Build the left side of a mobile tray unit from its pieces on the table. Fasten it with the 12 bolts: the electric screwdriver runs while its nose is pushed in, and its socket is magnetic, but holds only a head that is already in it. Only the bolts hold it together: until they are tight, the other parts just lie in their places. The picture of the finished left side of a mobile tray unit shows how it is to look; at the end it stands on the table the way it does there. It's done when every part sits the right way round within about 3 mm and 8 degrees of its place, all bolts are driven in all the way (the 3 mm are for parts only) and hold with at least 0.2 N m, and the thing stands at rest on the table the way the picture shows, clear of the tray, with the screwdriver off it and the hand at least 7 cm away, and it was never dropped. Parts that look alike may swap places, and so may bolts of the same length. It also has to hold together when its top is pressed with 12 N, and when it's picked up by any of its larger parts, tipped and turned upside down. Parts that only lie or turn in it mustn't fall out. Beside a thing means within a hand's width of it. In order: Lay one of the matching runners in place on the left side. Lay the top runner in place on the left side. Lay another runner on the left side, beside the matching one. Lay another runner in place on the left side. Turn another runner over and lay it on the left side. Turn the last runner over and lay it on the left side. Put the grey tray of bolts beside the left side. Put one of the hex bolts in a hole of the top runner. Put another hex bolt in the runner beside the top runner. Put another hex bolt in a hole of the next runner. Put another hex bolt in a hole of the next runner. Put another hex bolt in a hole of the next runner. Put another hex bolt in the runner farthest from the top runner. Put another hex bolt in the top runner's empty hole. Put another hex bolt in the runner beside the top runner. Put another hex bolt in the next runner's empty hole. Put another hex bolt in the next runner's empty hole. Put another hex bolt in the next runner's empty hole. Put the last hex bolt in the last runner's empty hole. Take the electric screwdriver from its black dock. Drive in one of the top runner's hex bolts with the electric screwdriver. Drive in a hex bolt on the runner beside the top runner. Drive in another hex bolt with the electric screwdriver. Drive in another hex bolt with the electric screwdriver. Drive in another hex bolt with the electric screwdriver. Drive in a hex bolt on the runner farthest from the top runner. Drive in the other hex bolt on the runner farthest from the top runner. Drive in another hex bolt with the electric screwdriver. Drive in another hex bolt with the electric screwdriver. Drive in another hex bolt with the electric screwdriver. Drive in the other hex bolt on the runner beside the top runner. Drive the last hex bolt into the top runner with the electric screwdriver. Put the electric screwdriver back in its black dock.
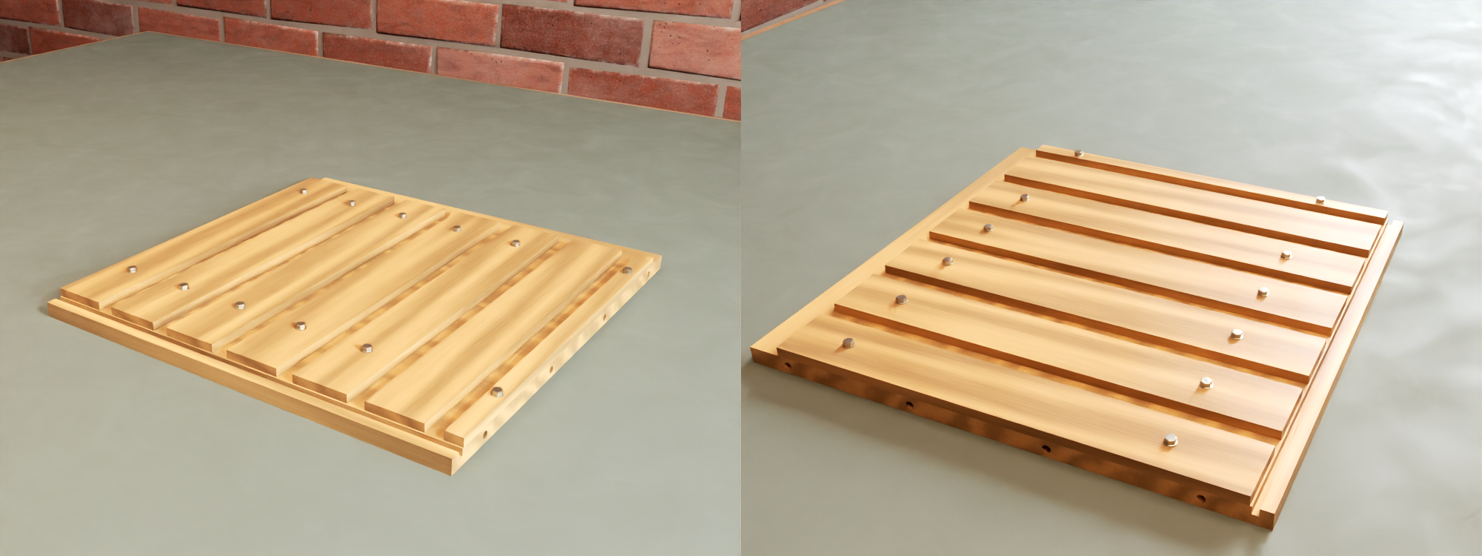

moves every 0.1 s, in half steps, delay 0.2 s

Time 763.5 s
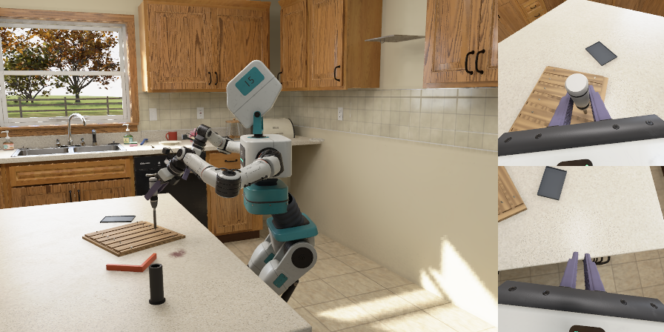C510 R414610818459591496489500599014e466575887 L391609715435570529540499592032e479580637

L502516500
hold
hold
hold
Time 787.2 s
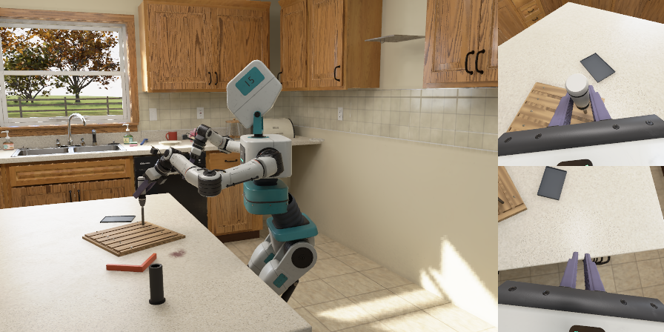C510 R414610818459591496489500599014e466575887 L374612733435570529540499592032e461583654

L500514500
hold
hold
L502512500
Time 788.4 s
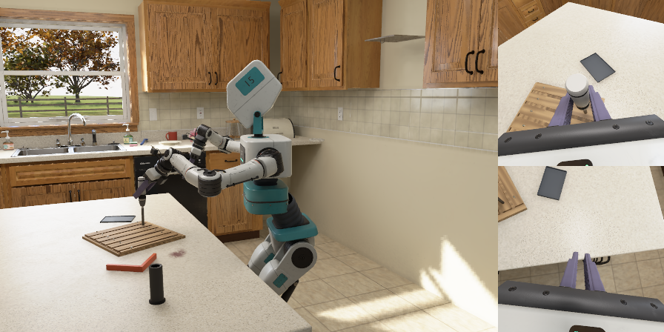C510 R414610818459591496489500599014e466575887 L374612733434570529540500592032e461583654

hold
hold
hold
hold
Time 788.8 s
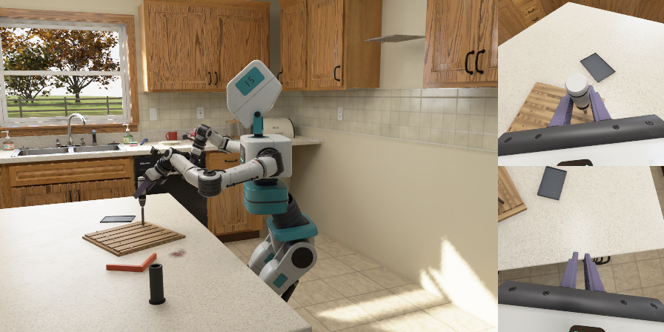C510 R414610818459591496489500599014e466575887 L374612733434570529540500592032e461583654

hold
hold
hold
hold
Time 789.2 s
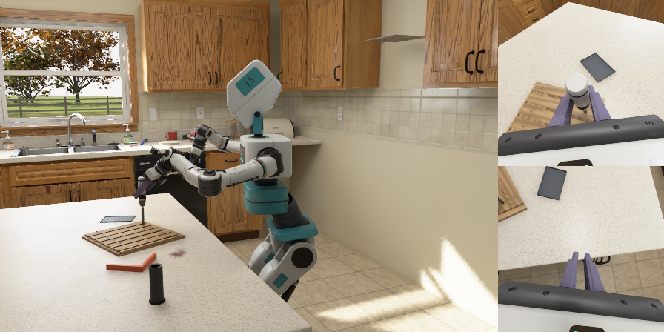C510 R414610818459591496489500599014e466575887 L374612733434570529540500592032e461583654

hold
hold
hold
hold
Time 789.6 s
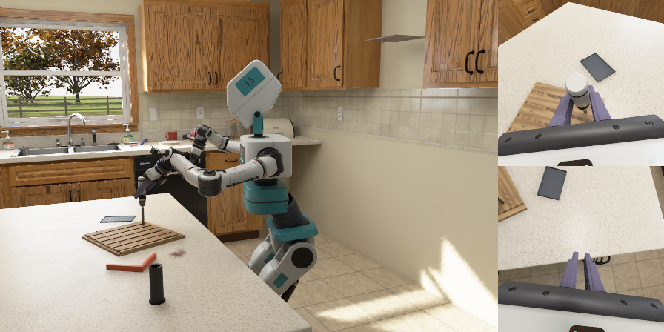C510 R414610818459591496489500599014e466575887 L374612733434570529540500592032e461583654

hold
hold
L500510500
L500506500
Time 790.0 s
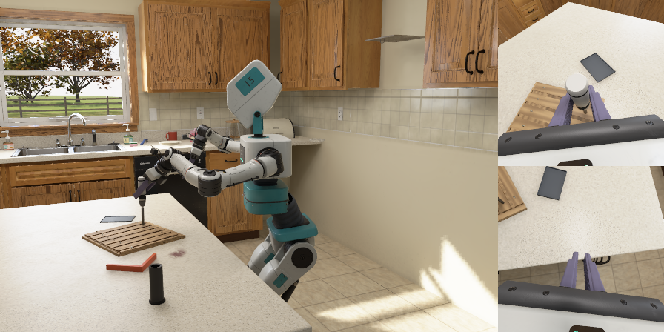C510 R414610818459591496489500599014e466575887 L374612733434570529540500592032e461583654

L501502508494500501500
L506500517486500504500
L511502527477500509500
L514506535471500511500
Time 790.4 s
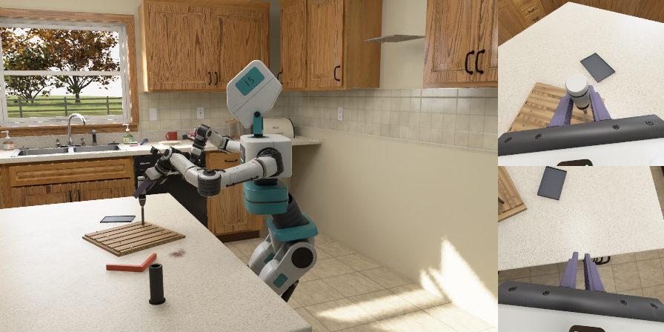C510 R414610818459591496489500599014e466575887 L374611734434570527540503592032e459582657

L516508536467500512500
L516510534469500512500
L511502523479502509500
L505494509
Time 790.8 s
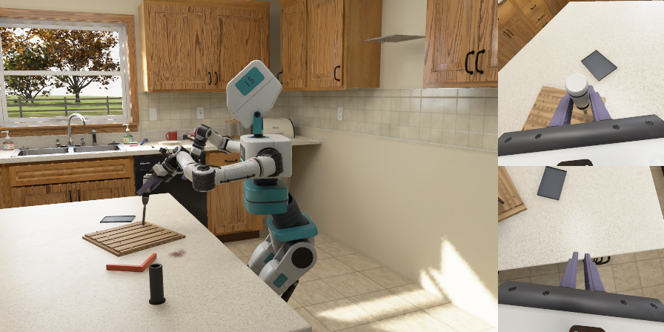C510 R414610818459591496489500599014e466575887 L378612742427568510538527588032e453579667

L495482491507500495500
L487472477521500489500
L472472481529500489500
L455480495533500488500
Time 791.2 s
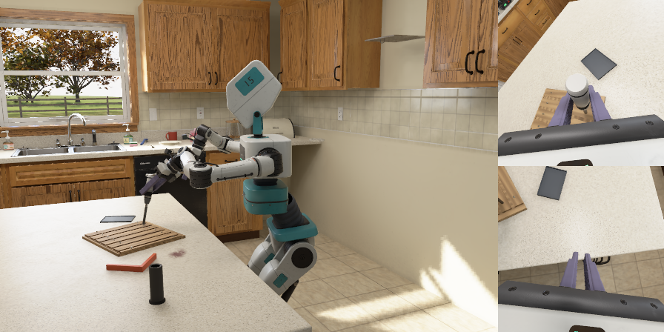C510 R414610818459591496489500599014e466575887 L378610742427568510539529588032e453578665

L448490506529500489500
L453498510523500491500
L471506509514500496500
L489510505506500499500
